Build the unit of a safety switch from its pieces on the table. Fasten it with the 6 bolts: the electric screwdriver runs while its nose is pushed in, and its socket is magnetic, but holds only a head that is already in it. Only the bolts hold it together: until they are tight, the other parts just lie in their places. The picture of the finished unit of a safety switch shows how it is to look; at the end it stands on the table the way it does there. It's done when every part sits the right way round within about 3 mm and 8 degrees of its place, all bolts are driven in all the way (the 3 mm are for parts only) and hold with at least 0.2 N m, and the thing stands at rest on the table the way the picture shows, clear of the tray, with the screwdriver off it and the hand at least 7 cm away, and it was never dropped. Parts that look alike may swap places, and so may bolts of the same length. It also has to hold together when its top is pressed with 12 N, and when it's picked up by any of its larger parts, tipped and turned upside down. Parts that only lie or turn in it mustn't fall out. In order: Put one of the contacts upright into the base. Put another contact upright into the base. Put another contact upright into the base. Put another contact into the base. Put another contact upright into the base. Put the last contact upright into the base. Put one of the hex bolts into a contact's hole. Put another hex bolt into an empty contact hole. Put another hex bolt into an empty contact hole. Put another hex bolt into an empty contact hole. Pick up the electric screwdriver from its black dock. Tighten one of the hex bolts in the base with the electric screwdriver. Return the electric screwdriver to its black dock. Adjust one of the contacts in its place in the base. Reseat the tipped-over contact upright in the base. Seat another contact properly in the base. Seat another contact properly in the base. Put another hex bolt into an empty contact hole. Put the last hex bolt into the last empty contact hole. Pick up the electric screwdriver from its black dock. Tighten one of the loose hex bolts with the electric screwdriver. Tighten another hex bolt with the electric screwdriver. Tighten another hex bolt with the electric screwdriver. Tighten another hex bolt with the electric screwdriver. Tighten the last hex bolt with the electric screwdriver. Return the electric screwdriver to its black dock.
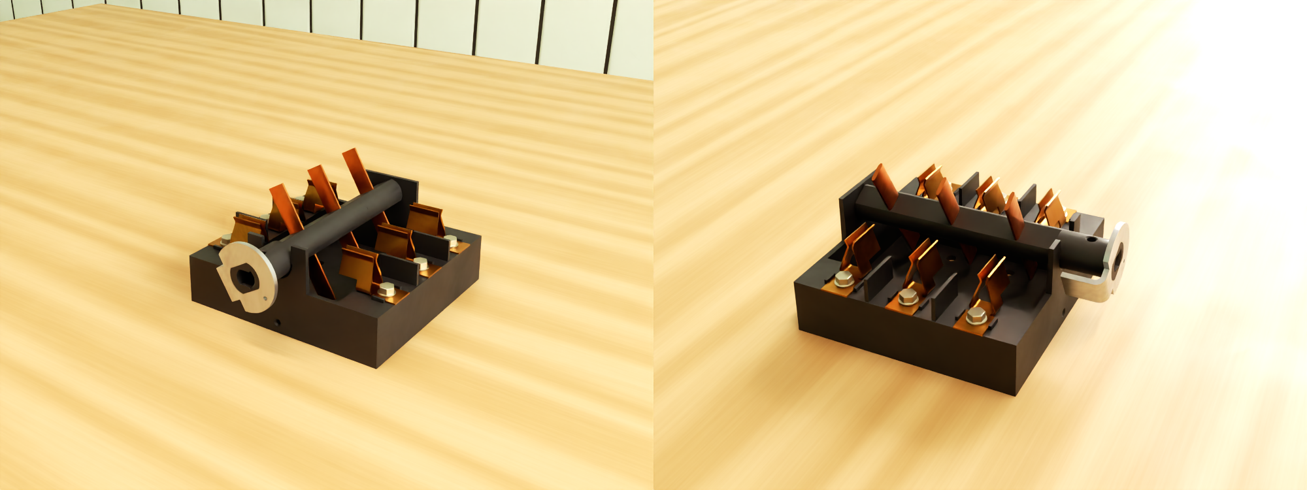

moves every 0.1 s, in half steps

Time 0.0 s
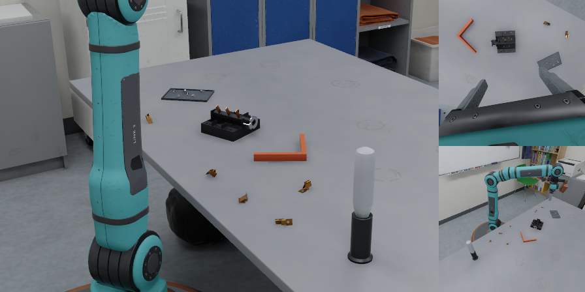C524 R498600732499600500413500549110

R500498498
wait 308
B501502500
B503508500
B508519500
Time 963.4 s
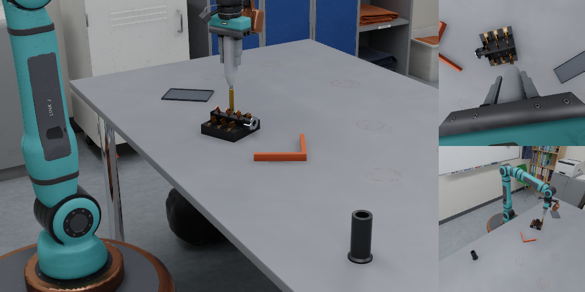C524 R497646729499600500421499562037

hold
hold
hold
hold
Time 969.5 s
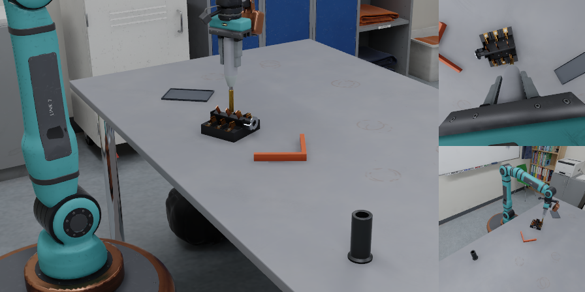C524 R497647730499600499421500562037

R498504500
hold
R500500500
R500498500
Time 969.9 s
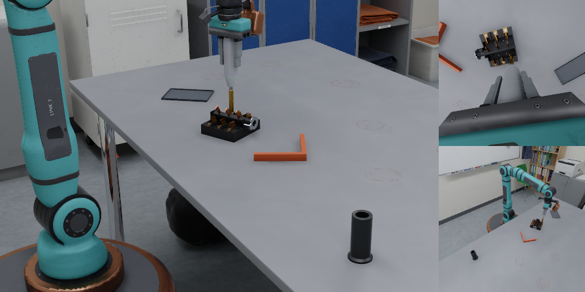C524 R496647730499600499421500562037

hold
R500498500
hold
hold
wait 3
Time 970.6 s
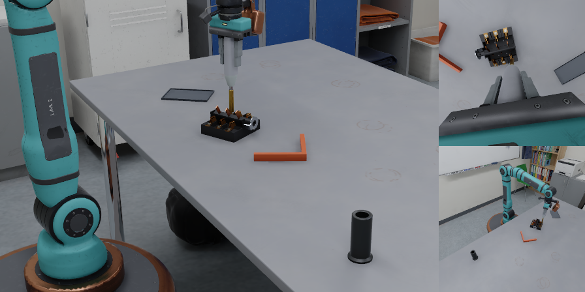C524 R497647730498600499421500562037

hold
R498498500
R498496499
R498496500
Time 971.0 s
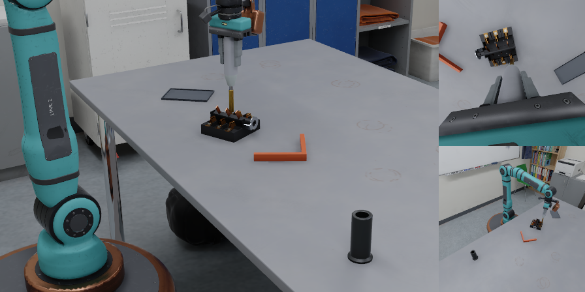C524 R497647730499600499421500562037

hold
R501496504
hold
hold
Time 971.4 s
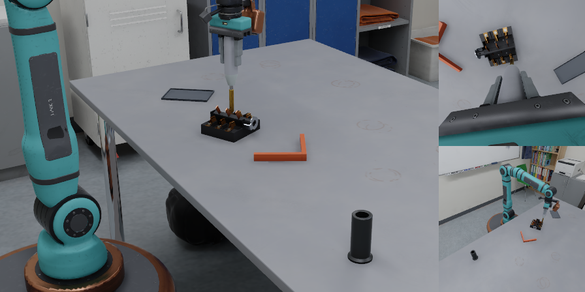C524 R497646730499600499421500562037

R500496500
R500494500
R500492500
R498492500
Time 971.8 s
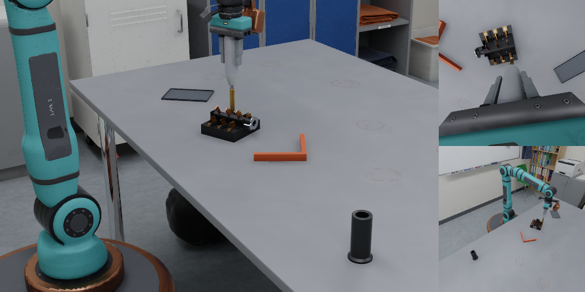C524 R497646730499600500421500562037

hold
hold
hold
hold
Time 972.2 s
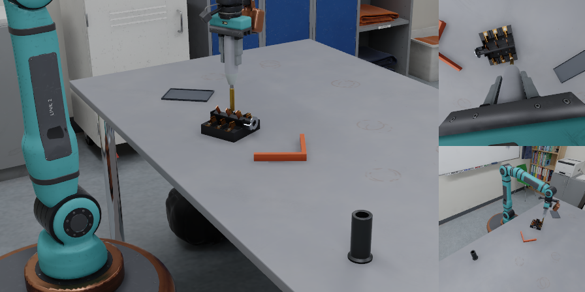C524 R497646730499600500421500562037

hold
hold
R498492499
R498490499
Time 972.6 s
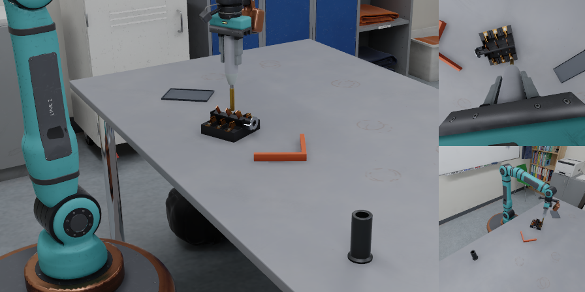C524 R497646730499600500421500562037

R498486499
R498486499
R498484499
R498484500
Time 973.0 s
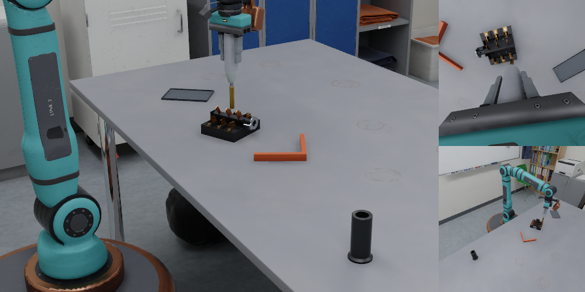C524 R497644730499600499421500562037

R500484502
R503486503
R506488507
R511486512
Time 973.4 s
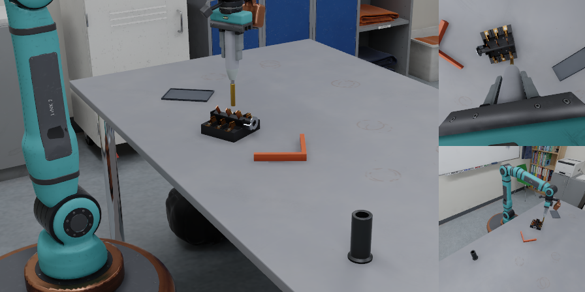C524 R498643731499600500421500562037

R512486514
R509488512
R504490507
R501492504
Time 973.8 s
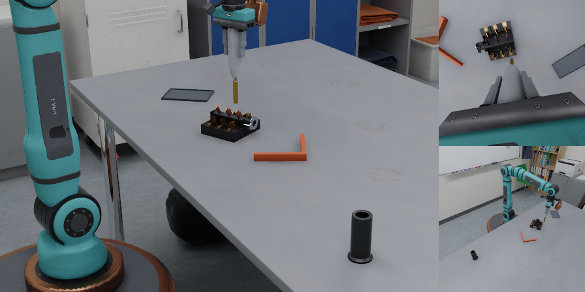C524 R500641733499600499421500562037

hold
hold
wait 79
R498492499
hold
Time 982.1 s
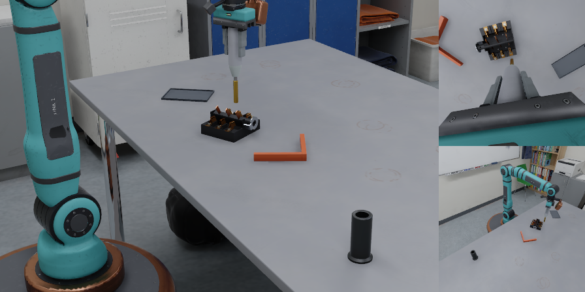C524 R500641733499600500421500562037

R498498499
R496508499
R495514497
R495514497
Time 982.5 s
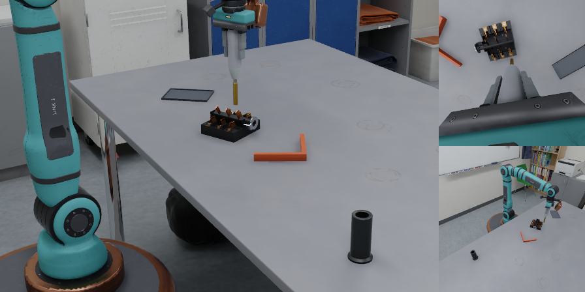C524 R499643733499600499421500562037

hold
hold
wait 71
R495496495
R494498491
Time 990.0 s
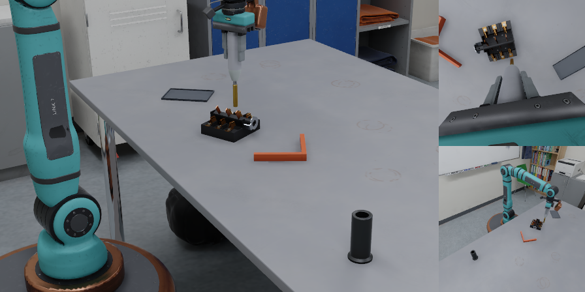C524 R499644733499600500421500562037

R488500484
R485502481
R485502481
R488500486
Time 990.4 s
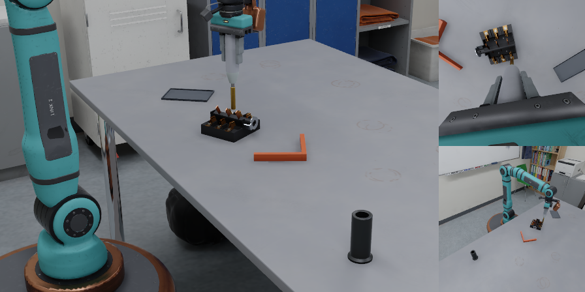C524 R497645730499600500421500562037

R492500492
R495500497
R496502499
R498502499
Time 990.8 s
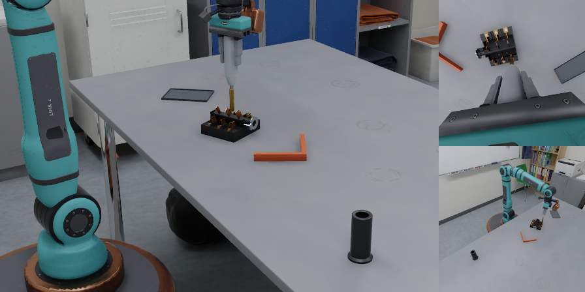C524 R497646729499600500421500562037

R498500500
hold
R500498502
R500498502
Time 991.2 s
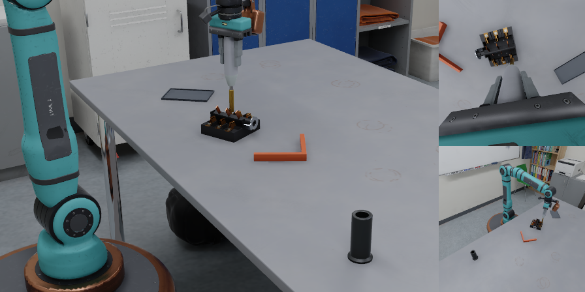C524 R497647729499600499421500562037

R501498504
hold
R501498506
hold
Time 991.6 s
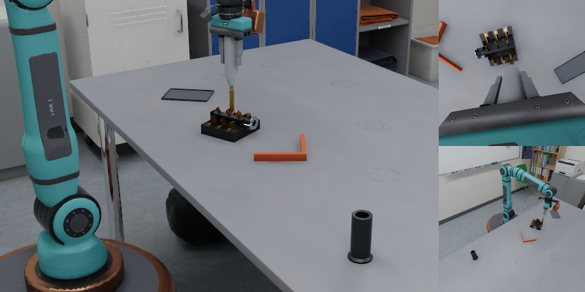C524 R497646730499600499421500562037

R501498506
hold
R501500504
R501500504
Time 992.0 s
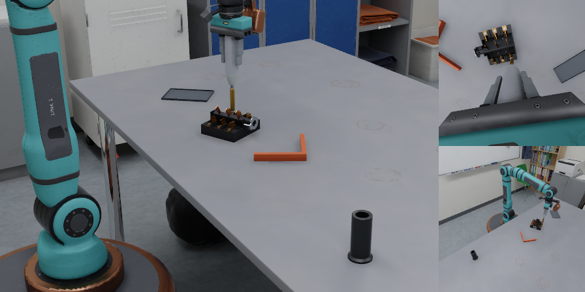C524 R497646731499600499421500562037

R500498502
hold
R500496498
R500492498
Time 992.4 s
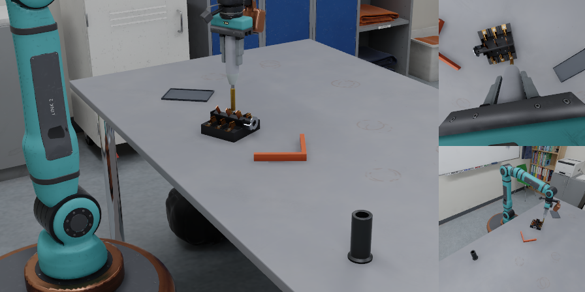C524 R498646731499600500421499562037

R500490500
R502486501
R505486505
R508486506
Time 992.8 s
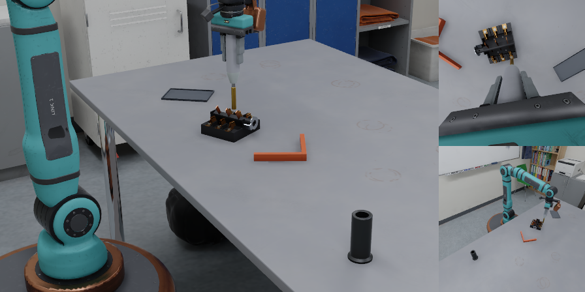C524 R498645732499600499421500562037

R506488507
hold
hold
hold
hold
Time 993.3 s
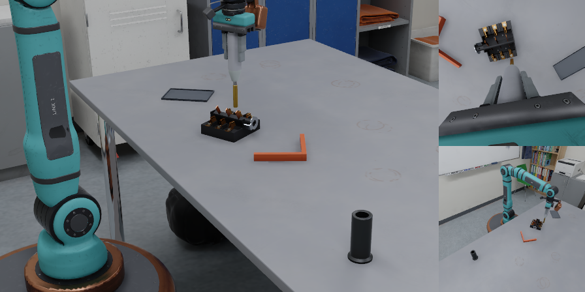C524 R499644733499600500421500562037

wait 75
R498496499
R494498493
R491500488
R486500483
R484500485
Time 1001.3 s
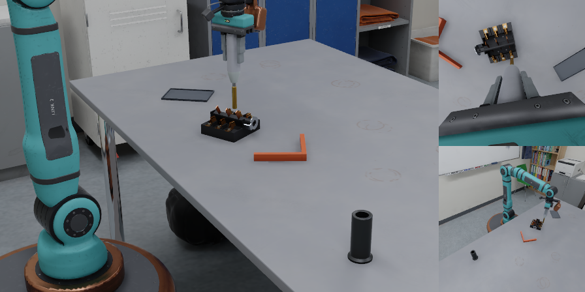C524 R498645731499600500421500562037

R487498489
R492498494
R495500495
R497502497
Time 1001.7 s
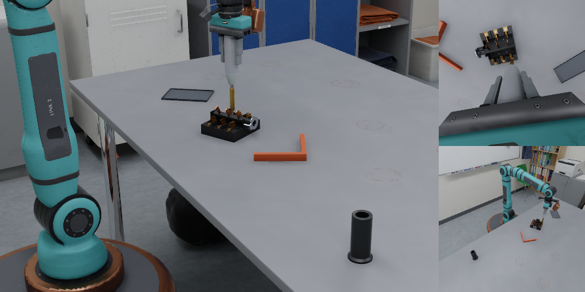C524 R497646730499600500421500562037

R498502499
R498500500
R498502500
R498504500
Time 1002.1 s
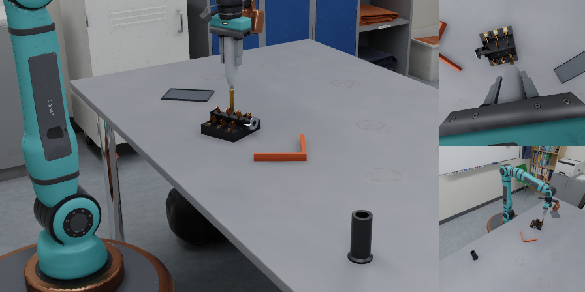C524 R497646730499600499421500562037

R498506500
R498506500
hold
R498504499
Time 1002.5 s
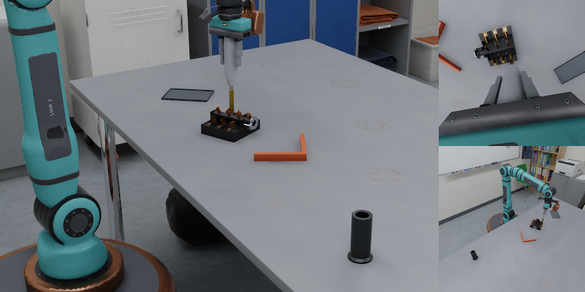C524 R497647730499600500421499562037

hold
hold
R498496499
hold
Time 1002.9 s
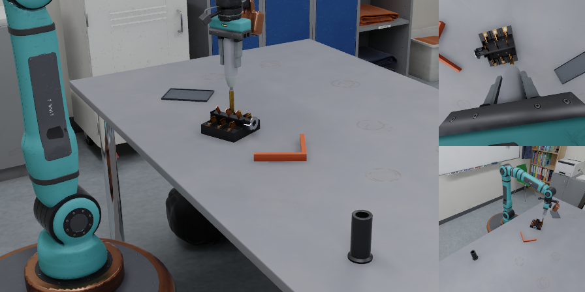C524 R497647730499600499421500562037

R498496499
hold
hold
hold
hold
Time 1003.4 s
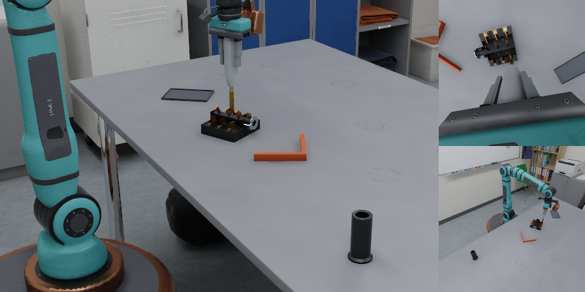C524 R497647730500600500421500562037

hold
R500500498
R500502498
R498506499
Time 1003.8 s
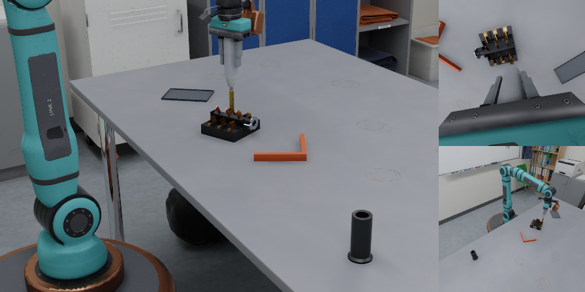C524 R497647730499600500421500562037

R498508499
R498510499
R498510499
R498510499
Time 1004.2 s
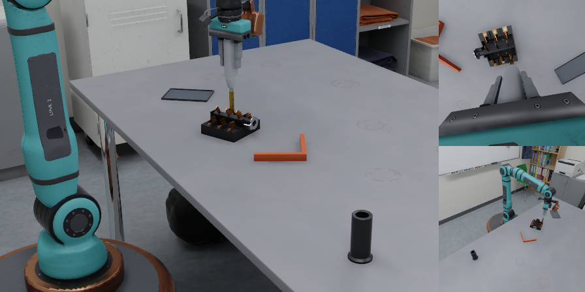C524 R497648730500600500421500562037

R498510499
R498512499
R498514499
R498516499
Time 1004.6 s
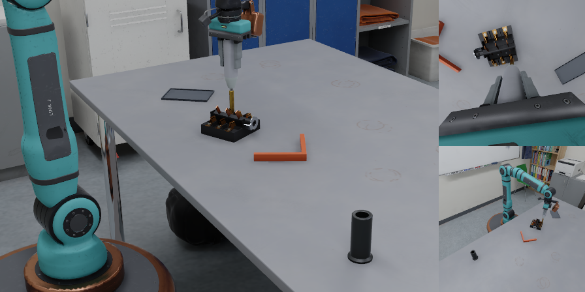C524 R497648730500600500421500562037

hold
R500516498
R500518498
hold
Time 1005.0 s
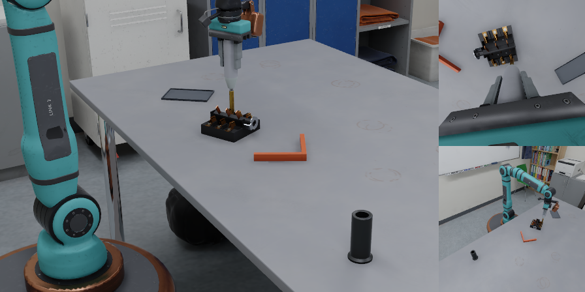C524 R497649730500600500421500562037

hold
hold
hold
hold
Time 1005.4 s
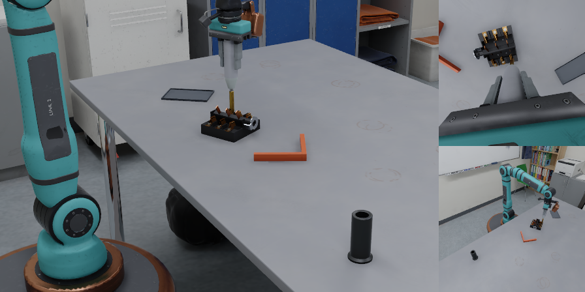C524 R497649730500600500421500562037

hold
hold
hold
hold
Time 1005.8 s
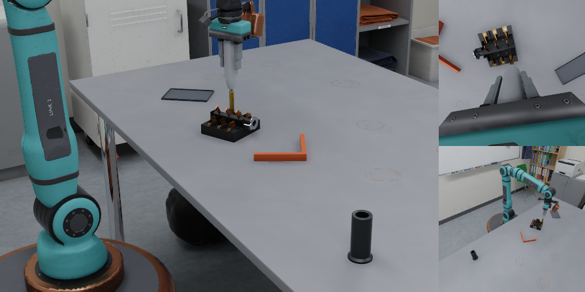C524 R497649730500600500421500562037

hold
hold
hold
hold
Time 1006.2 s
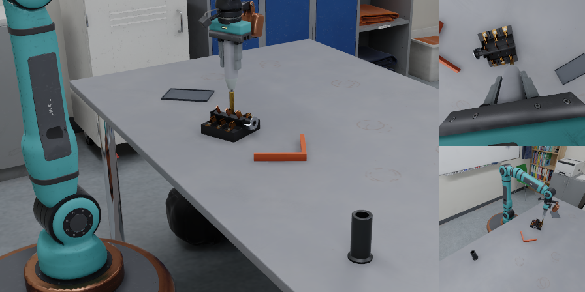C524 R497649730499600500421500562037

R498514499
hold
hold
R500514498500502500500
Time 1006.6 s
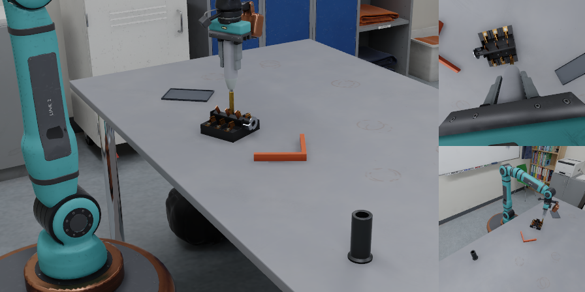C524 R496649730499600500421500562037

hold
hold
hold
hold
